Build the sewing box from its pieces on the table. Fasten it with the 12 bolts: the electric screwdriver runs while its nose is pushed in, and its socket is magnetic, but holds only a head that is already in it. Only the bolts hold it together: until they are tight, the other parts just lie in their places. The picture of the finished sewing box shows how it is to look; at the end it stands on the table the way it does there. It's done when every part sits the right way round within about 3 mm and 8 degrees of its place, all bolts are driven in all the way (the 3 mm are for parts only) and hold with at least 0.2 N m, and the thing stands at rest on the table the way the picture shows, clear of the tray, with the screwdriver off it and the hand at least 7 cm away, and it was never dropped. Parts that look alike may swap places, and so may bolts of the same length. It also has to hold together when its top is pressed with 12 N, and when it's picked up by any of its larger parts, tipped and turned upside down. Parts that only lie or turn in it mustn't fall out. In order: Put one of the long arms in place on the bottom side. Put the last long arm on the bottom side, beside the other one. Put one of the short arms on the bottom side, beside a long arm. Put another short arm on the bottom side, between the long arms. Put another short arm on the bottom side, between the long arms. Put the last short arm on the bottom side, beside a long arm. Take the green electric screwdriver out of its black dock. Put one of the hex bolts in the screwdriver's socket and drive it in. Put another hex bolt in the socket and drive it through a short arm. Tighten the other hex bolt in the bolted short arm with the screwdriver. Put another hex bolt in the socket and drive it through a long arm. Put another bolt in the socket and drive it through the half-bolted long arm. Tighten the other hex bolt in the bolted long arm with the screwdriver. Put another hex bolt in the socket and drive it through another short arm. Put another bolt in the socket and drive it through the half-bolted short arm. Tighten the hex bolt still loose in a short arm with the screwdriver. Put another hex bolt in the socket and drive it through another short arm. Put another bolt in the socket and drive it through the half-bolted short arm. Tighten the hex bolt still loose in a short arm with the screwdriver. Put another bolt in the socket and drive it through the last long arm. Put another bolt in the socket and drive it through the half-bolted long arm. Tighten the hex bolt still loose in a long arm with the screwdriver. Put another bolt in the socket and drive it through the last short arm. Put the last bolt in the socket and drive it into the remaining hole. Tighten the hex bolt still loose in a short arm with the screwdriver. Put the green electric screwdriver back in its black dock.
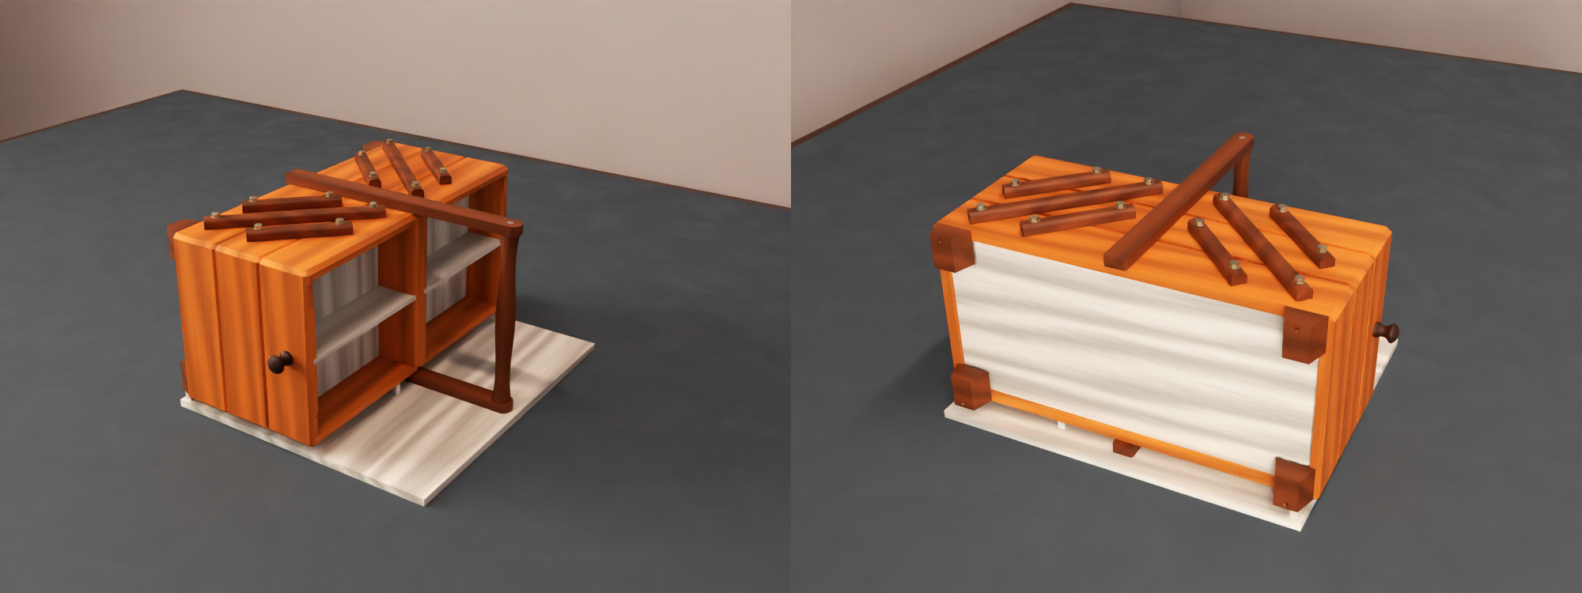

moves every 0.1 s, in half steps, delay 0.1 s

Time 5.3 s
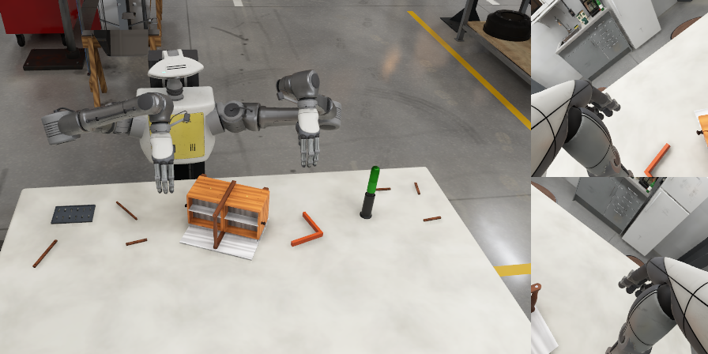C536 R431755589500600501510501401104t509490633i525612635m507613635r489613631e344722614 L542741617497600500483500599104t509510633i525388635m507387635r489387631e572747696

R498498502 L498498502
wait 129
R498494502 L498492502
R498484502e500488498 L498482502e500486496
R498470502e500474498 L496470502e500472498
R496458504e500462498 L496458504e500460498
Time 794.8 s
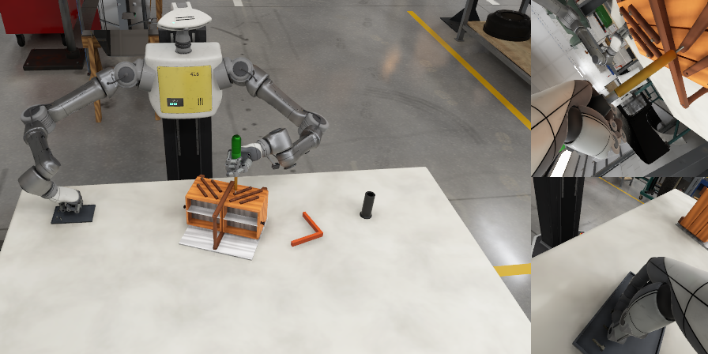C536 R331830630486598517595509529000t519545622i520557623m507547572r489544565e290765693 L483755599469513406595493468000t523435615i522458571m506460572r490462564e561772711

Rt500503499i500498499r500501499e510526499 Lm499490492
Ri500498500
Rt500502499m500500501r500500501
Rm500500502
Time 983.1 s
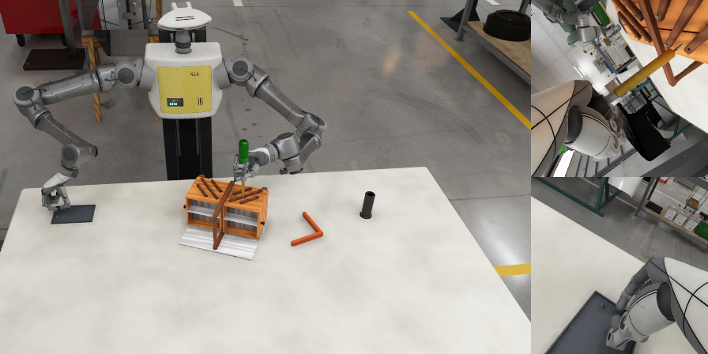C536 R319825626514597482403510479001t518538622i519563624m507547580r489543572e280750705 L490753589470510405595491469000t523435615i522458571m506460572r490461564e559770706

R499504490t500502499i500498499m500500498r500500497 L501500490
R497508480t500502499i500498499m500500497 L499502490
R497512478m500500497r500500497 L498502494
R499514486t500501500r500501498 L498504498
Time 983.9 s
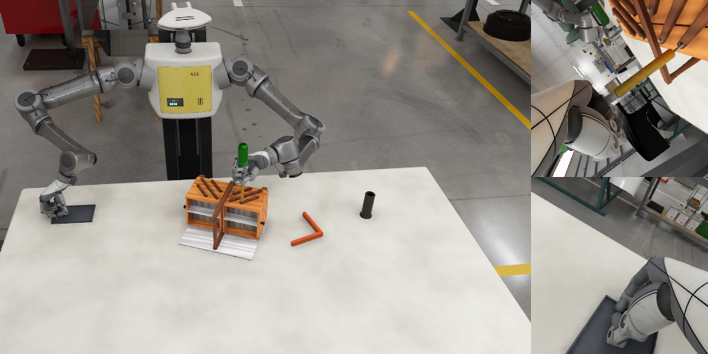C536 R318829621514597482403510479000t518541621i519560623m507547575r489544567e282755702 L490755587470510405595491469000t523435615i522458571m506460572r490461564e557771705

Rm500499504 L496500504
L500500500502500500500
Ri499501501m500501502 L504500498m501490492
L500498500
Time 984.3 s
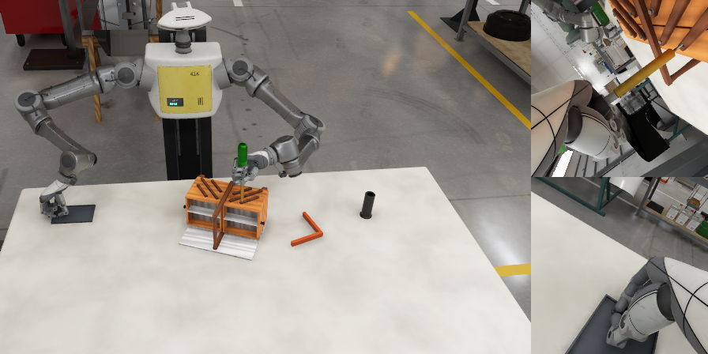C536 R318829621514597482403510479000t518540622i519561623m507546579r489543571e282755702 L490755586470512405595492469000t523435615i522458571m506460572r490461564e557771704

hold
L502496500m500490492r499492494
hold
L498496502
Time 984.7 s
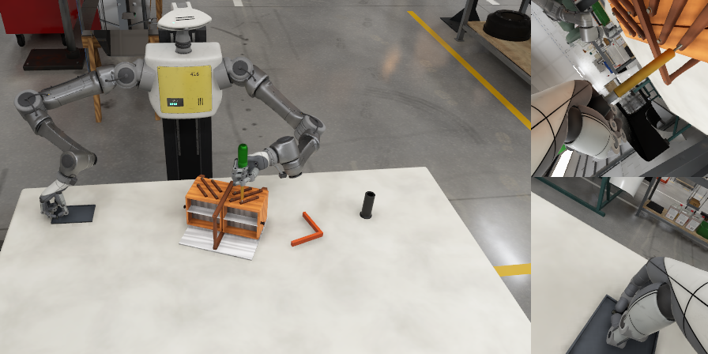C536 R318829621514597482403510479000t518540622i519561624m507547580r489543571e282755702 L490755586470511405595492469000t523435615i522458571m506460572r490461564e557771704

L496496504
Ri499501501 L500498504
L504498504
Ri499502501
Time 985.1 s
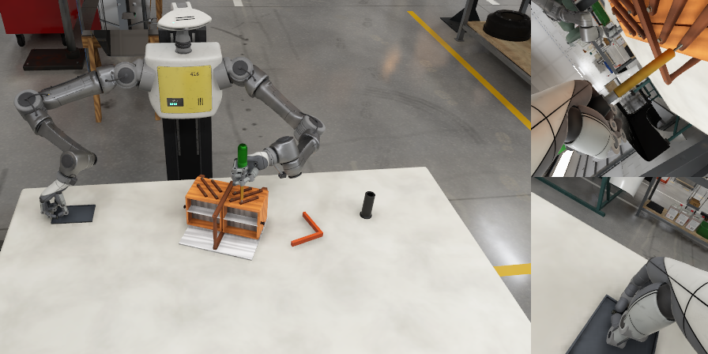C536 R318829621514597482403510479000t518540622i519561624m507547580r489543571e282755702 L489755586470511405595492469000t523435615i522458571m506460572r490461564e557771704

hold
Lm499490492
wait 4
Lm500490492
R500500502
Ri499502501
hold
hold
R500502502t500501500i500500501
Rt501505500i501496500
R500500502i501495500
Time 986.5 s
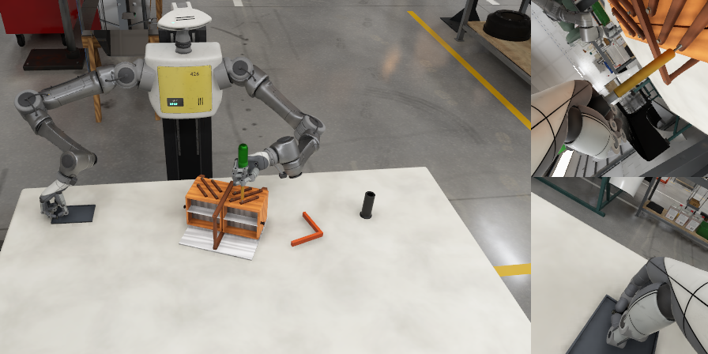C536 R318829621514597482403510479000t518542622i519560624m507547580r489543571e282755702 L490755586470511405595492469000t523435615i522458571m506460572r489461564e557771704

Rt501505500
Rt500503499i500497499m500500499r500500499
Rt500505498i500495498m500500496r500500497
R500500502
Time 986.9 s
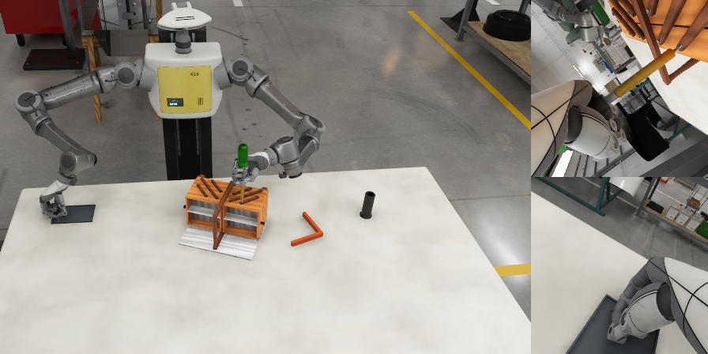C536 R318830621514597482403510479000t519545623i520557624m507547579r489543570e282755702 L490755586470511405595492469000t523435615i522458571m506460572r489461564e557771704

Rm500500496r500500497
Ri501496498m500500497r500500497
Rm500500497r500500497
Rm500500497r500501497
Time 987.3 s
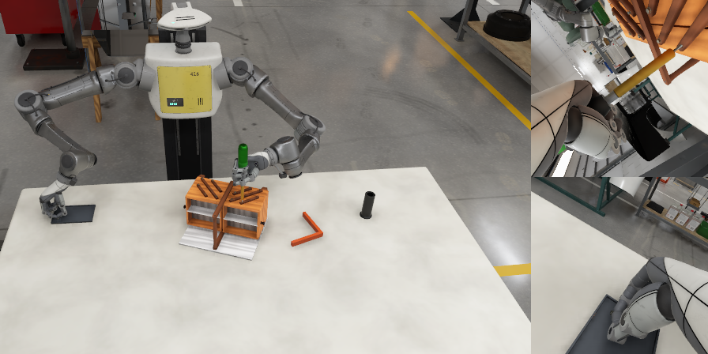C536 R318830621514597482403510479000t519544623i520556624m507547574r490543566e282755703 L490755586470511405595492469000t523435615i522458571m506460572r489461564e557771704

Rm500500497
Ri500497499
Rt500504499r500501500 Lm501490492
Rm500500501
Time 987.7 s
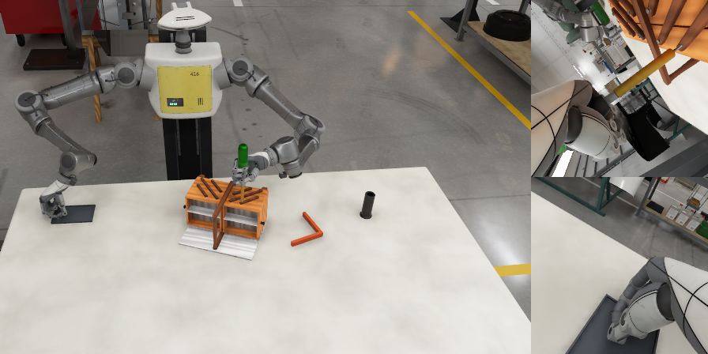C536 R318830621514597482403510479000t519544623i520556624m507547572r489544564e282755703 L490755586470511405595492469000t523435615i522458571m506460572r489461564e557771704

Rt500503499
Rm500500502r500500501
Ri500498499 Lm500490492
hold
Rm500500501r500499501
Rt500503499 L502500502
Rt500503499 L502502502
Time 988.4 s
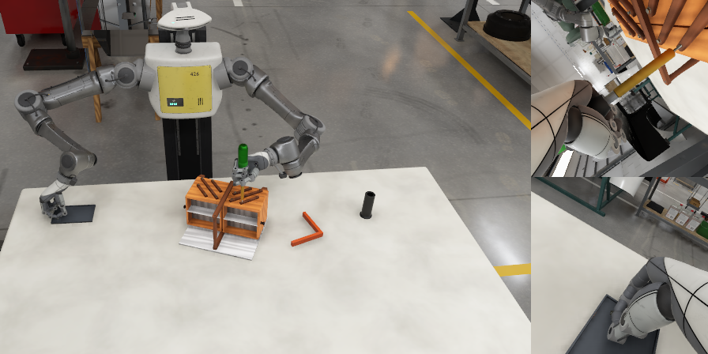C536 R318830621514597482403510479000t519545623i519556624m507547574r489544566e282755703 L490756586470511405595492469000t523435615i522458571m506460572r489461564e557771704

Rt500503499 L502502502m499490492
Rt500503499 L502502502
Rt500503499m499500501 L502502502
Rt500503499r500500501 L500500502
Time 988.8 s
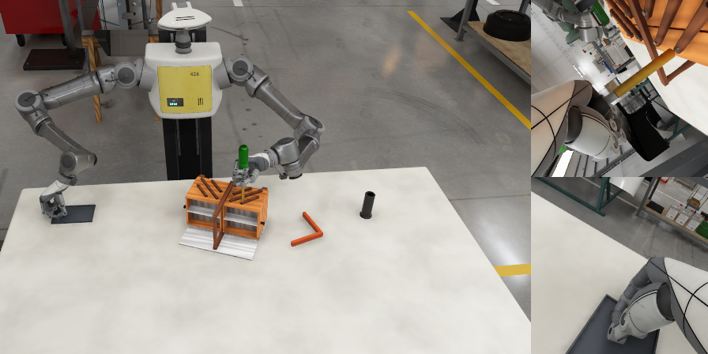C536 R318830621514597482403510479000t519545623i519556624m507547574r489544566e282755703 L490757586470511405595492469000t523435615i522458571m506460572r489461564e557772705

Rt500503499 L500500500
Rt500503499
Rt500503499 L504500502
Rt500503499 L504498504
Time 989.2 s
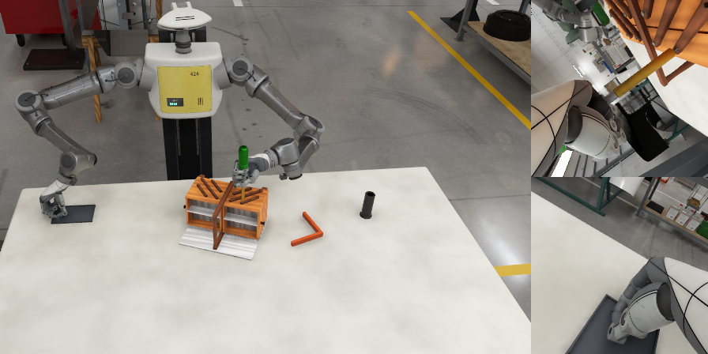C536 R318830621514597482403510479000t519545623i519556624m507547575r489544567e282755702 L490757586470511405595492469000t523435615i522458571m506460572r489461564e557772705

Rt500503499 L500498506
Rt500503499 L496498506
Rt500503499 L496498502m500490492
Rt500503499 L496500500
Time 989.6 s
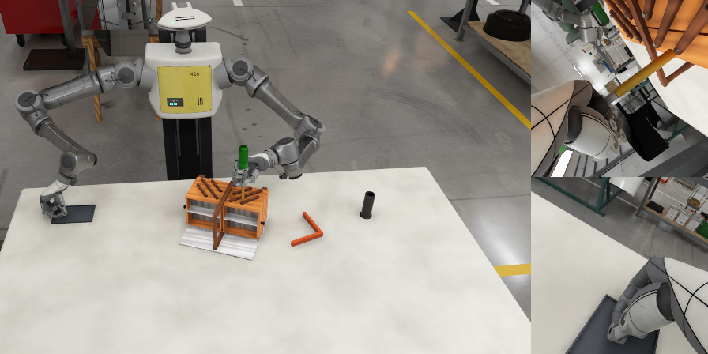C536 R318830621514597482403510479000t519545623i519556624m507547575r489544567e282755702 L490757586470511405595491469000t523435615i522458571m506460572r489461564e557772705

Rt500503499 L500500498
Rt500503499 L504498498
Rt500503499 L506498502500500500500
Rt500503499
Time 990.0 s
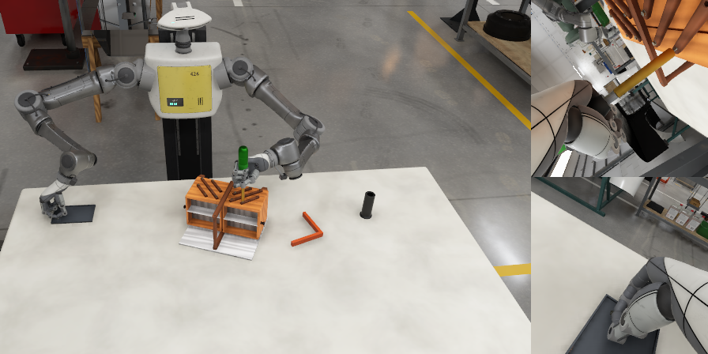C536 R318830621514597482403510479000t519545623i519556624m507547575r489544567e282755702 L490757586469512406594491468000t523435615i522458571m506460572r489461564e557772704

Rt500503499 L500498504m501490491
Rt500503499 L498498504
Rt500503499
Rt500503499
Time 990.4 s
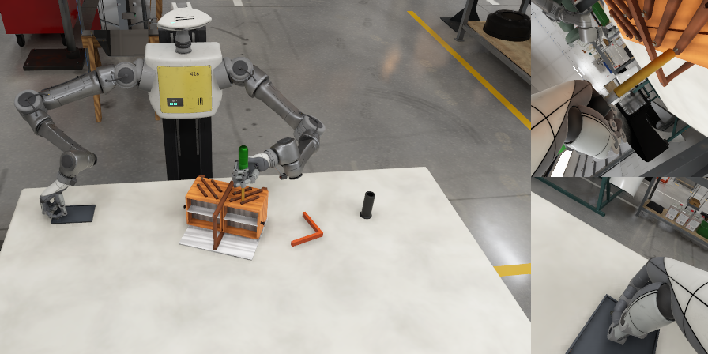C536 R318830621514597482403510479000t519545623i519556624m507547575r489544567e282755702 L490757586469511405594491468000t523435615i522458571m506460572r489461564e557772705

Rt500503499
Rt500503499 Lm500490492
Rt499503499
Rt499503499
Rt499503499
Rt499503499
Rt499503499
Rt499503499
Rt499503499 Lm499490492
Rt499503499
Rt499503499
Rt499503499
Rt499503499
Rt499503499
Rt499503499
Rt499503499
Rt499503499 Lm500490492
Rt499503499
Rt499503499
Rt499503499
Rt499503499 Lr499493493
Rt499503499
Rt499503499
Rt499503499 Lm501490492
Rt499503499
Rt499503499
Rt499503499
Rt499503499 Lr500492494
Rt499503499
Rt499503499 Lm500490492
Rt499503499 Li500493489
Rt499503499
Rt499503499
Rt499503499 Lm499490492r499492494
Rt499503499
Rt499503499
Rt499503499
Rt499503499 L500500500
Rt499503499 L500502498
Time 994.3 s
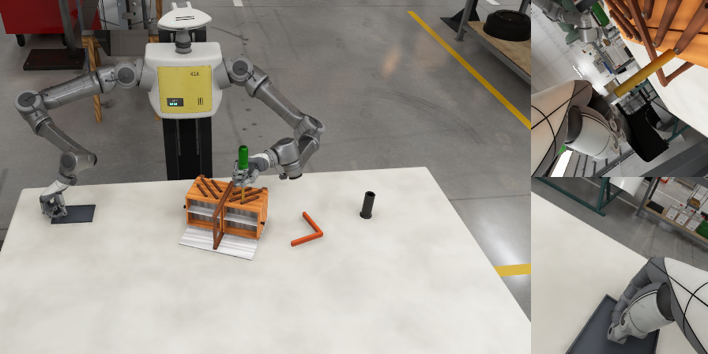C536 R318830621514597482403510479000t519545623i519556624m507547575r489544567e282755702 L490757586469512406594491468000t523435615i522458571m506460572r490461564e557772704

Rt499503499 L500504500
Rt499503499 L500506502
Rt499503499 Lm500490492
Rt499503499 L502506500i501492490
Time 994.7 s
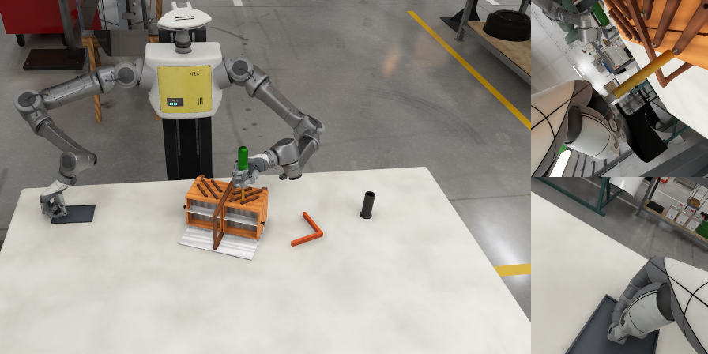C536 R318830621514597482403510479000t519545623i519556624m507547575r489544567e282755702 L490758586470512406594492468000t523435615i521458571m505460572r490461564e557772704

Rt499503499
Rt499503499 L500504502
Rt499503499
Rt499503499 Lm501490492
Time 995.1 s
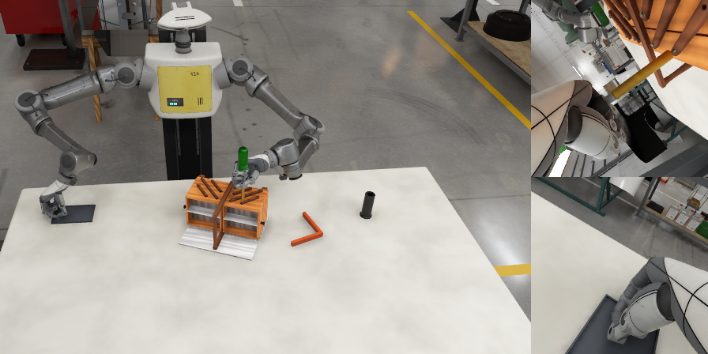C536 R318830621514597482403510479000t519545623i519556624m507547575r489544567e282755702 L490758586470513406594492468000t523435615i522458571m506460572r490461564e557772704

Rt499503499
Rt499503499
Rt499503499
Rt499503499 L500504504
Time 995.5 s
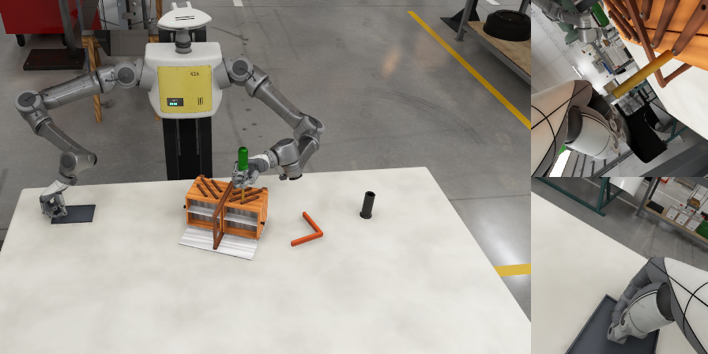C536 R318830621514597482403510479000t519545623i519556624m507547575r489544567e282755702 L490758586469513406594491468000t523435615i522458571m506460572r490461564e557772704

Rt499503499
Rt499503499 L500504502
Rt499503499
Rt499503499 L500504502m500490492
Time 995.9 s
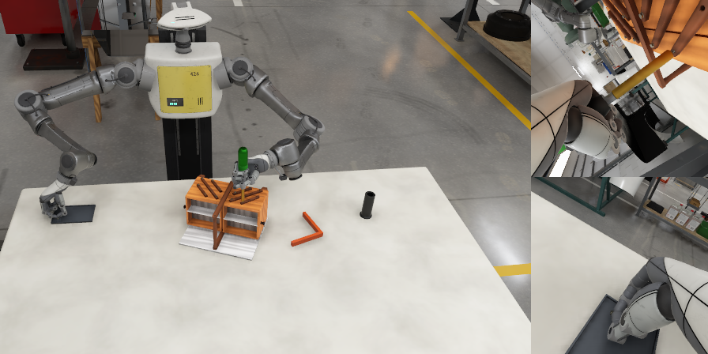C536 R318830621514597482403510479000t519545623i519556624m507547575r489544567e282755702 L490758586469513406594491468000t523435615i522458571m506460572r490461564e557772704

Rt499503499 L502504502
Rt499503499
Rt499503499 Lr499492494
Rt499503499 L500504502
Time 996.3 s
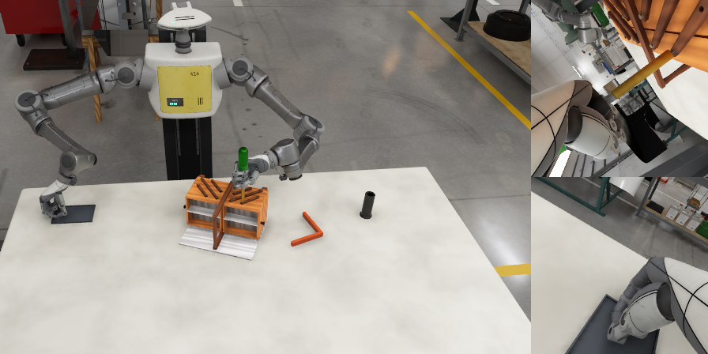C536 R318830621514597482403510479000t519545623i519556624m507547575r489544567e282755702 L490758586470513406594491468000t523435615i522458571m506460572r490461564e557772704

Rt499503499
Rt499503499 Lm499490492
Rt499503499
Rt499503499 L500504504
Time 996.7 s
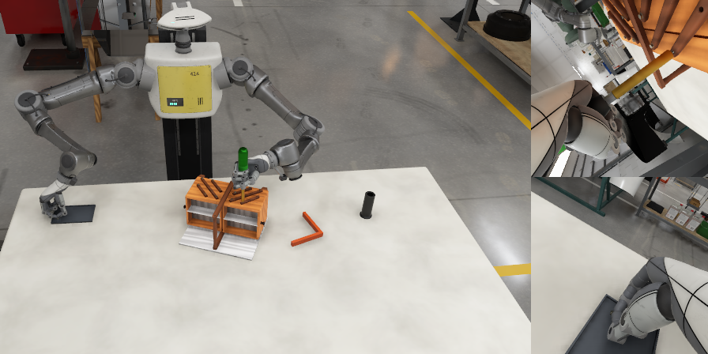C536 R318830621514597482403510479000t519545623i519556624m507547575r489544567e282755702 L490758586470513406594491468000t523435615i522458571m505460572r489461564e557772704

Rt499503499
Rt499503499 L502504502
Rt499503499
Rt499503499 Lm500490492
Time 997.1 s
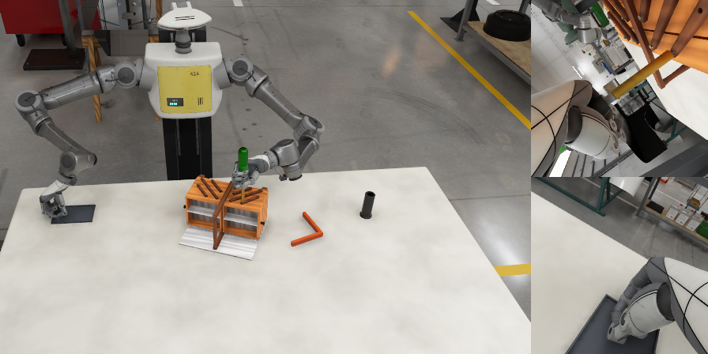C536 R318830621514597482403510479000t519545623i519556624m507547575r489544567e282755702 L490759586470513406594492468000t523435615i522458571m505460572r489461564e557772704

Rt499503499
Rt499503499
Rt499503499 L500500504m501490492
Rt499503499 L502494504
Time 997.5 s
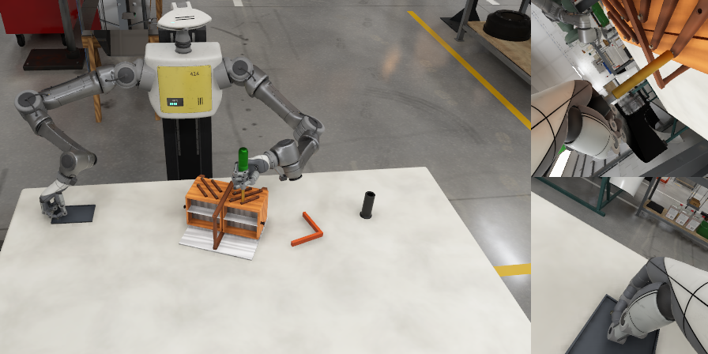C536 R318830621514597482403510479000t519545623i519556624m507547575r489544567e282755702 L490759586470513406595492468000t523435615i522458571m506460572r489461564e557772704

Rt499503499 L502492506
Rt499503499
Rt499503499
Rt499503499
